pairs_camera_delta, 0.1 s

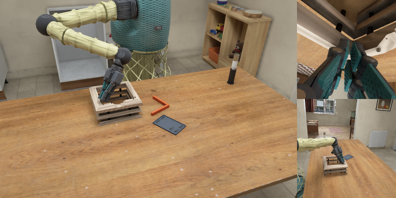R -226 -9 1274, -42 91 -1, 76 35 -54, 6. Base. Camera 816, 1 -84 -54

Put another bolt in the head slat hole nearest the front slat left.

position x=-2 y=+3 z=-1 grip=-1 | base forward=+0 left=+0 turn_left=+0.0
